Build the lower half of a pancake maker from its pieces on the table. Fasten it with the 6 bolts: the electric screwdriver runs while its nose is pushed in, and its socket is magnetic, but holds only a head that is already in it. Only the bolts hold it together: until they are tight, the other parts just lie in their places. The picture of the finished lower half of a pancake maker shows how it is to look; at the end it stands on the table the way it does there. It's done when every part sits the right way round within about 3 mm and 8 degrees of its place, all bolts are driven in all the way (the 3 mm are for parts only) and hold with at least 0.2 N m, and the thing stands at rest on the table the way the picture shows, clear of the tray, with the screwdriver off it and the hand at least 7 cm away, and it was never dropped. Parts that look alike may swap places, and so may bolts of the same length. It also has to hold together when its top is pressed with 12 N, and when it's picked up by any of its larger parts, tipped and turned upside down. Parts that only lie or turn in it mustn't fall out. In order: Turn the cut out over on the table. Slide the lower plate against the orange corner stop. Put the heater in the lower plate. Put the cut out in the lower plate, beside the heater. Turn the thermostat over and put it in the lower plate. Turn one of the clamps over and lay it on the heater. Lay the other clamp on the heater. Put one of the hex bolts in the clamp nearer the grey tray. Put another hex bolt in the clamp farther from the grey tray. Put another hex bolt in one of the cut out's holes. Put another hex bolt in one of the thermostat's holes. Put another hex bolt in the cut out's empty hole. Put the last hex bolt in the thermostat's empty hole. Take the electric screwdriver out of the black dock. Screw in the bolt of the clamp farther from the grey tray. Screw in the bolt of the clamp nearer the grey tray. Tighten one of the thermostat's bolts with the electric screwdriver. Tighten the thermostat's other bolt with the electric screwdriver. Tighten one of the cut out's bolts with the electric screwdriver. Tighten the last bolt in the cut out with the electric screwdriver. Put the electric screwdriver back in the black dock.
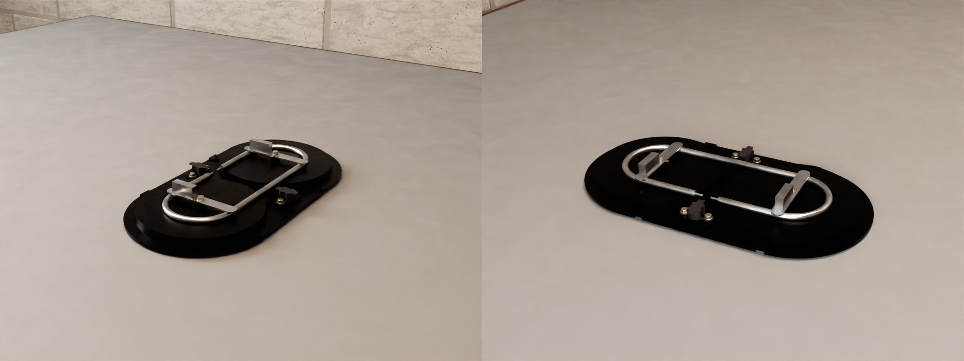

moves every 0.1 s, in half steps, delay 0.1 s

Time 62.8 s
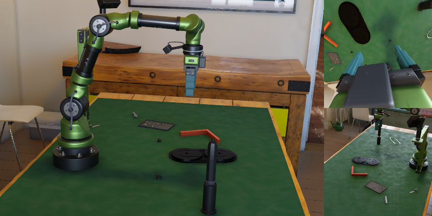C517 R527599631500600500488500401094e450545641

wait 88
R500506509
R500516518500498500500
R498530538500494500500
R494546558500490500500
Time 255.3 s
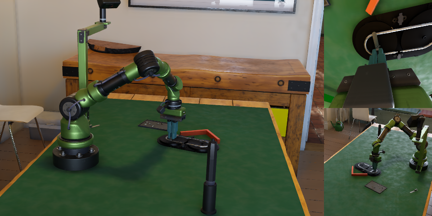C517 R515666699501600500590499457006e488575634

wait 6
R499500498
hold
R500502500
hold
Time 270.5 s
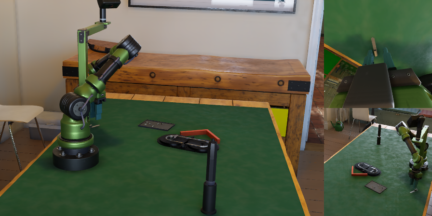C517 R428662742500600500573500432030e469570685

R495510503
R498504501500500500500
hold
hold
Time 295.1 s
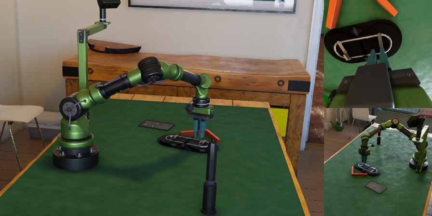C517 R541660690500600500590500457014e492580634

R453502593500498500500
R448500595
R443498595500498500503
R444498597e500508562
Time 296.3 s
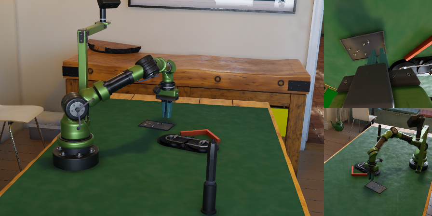C517 R508660751500600499592500460012e487587678

R486508527
R496506511
hold
hold
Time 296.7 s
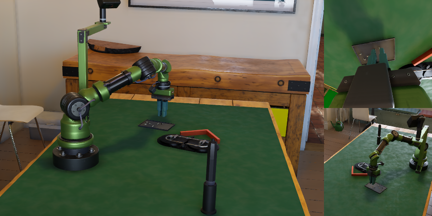C517 R504661758500600500592500461012e485590684

R500500500
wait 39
R500500500499504498500
R501500497498510496500
R504500494496520491500
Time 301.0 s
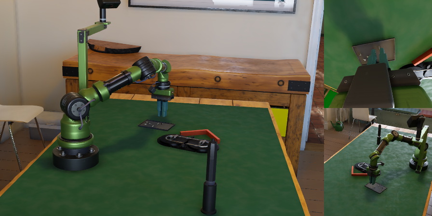C517 R504661758501600500591499459012e484590684

R507502488491536482500
R512502483491550476500
R514500482492558468500e482486513
R514502482495562465500
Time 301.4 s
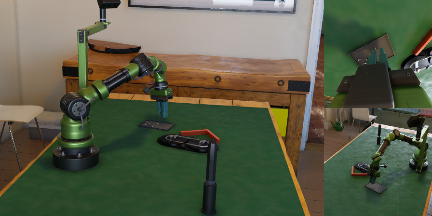C517 R506661756514599492575484435012e482587686

R514504482498562463500
R516504482502560462500
R513506481505558458500
R513504481508558456500
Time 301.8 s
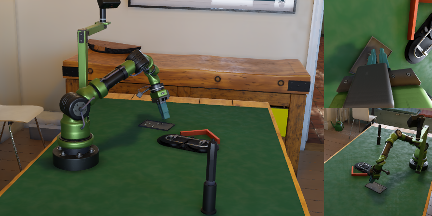C517 R509662752535592480532468411012e478585690

R513504481510556455500
R516506482514554454500e484508523
R516510482517550452500
R513512481520546453500
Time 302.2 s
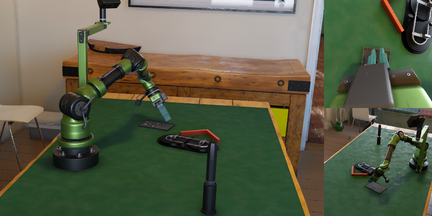C517 R513664748554579470484474405012e473585695

R512508483519542456500
R509506487515534462500
R507506492512522474500
R502504495508512485500
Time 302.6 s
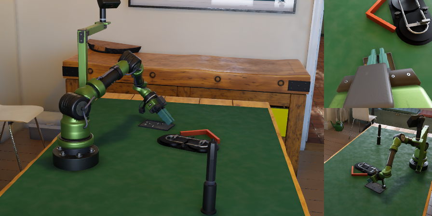C517 R515665745566565462453496412012e469588700

R501502497
hold
hold
hold
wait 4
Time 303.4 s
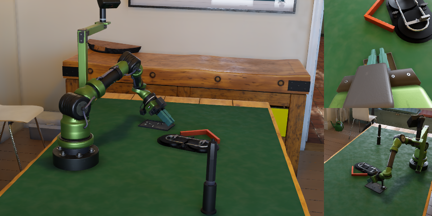C517 R515666744568563461450500413012e469588701

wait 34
R500498500
R498496501499498503500
R495492503495494509500
R490488507492488521500
R485488511489482532500
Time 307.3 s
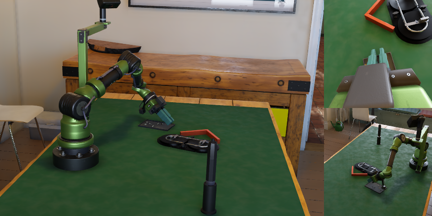C517 R514665744566565462453496412012e469588700

R482494513487472544500
R478498515486464551500e524494475
R476500516488460554500
R475504516490458553500
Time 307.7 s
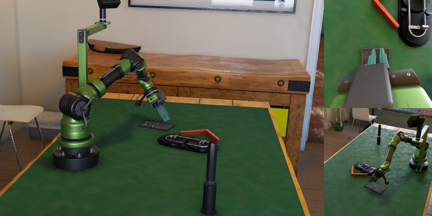C517 R510663747549581468478475406012e472585696

R475506518492456553500
R475506518496454553500
R478508515500452551500
R478508515503452549500
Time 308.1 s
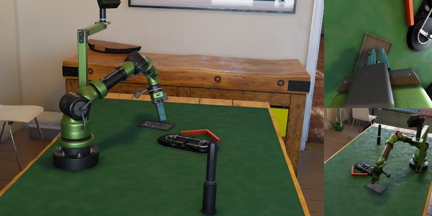C517 R505664751524594476521470407012e476587693

R476506516507450548500
R476506514510452544500e524530489
R477508513511458537500
R484510512509468529500
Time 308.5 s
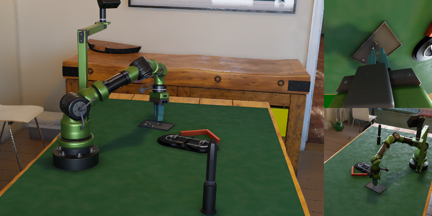C517 R500666754498599484559489420012e481591690

R491510509507480519500
R495508504504490509500
R500506500502496504500
hold
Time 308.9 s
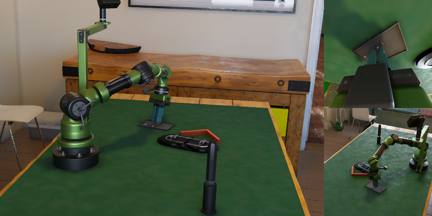C517 R498668756488599488570500429012e483595689

hold
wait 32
R500502500
R498506501
R498512501
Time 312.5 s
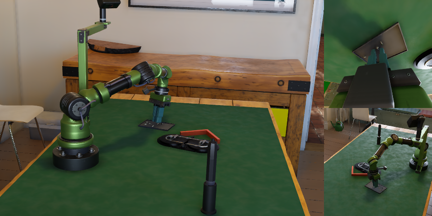C517 R498668756488598488570500429012e483596689

R499514498
R499510498
hold
hold
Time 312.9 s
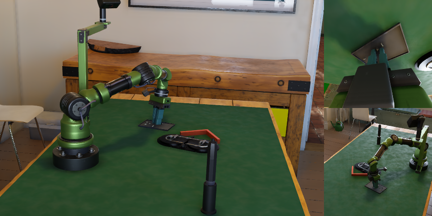C517 R498670755488598488570500429012e484597689

R500500500500500500488
hold
hold
hold
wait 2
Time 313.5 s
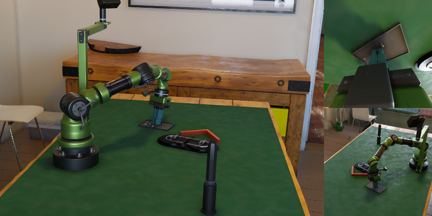C517 R498670755488598488570500429006e484597689

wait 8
R500494500
R502488499499504498500
R506484493499516494500
R511484486500532491500
R516486477500552487500
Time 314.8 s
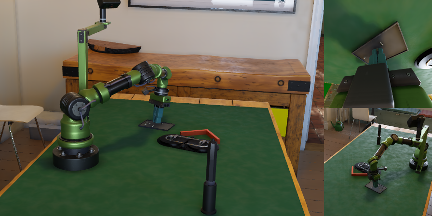C517 R498668755489599488567498425006e484595689

R519494471500568482500e515474462
R523500469501576479500
R526502470502578481500
R526502470505580482500e510480464
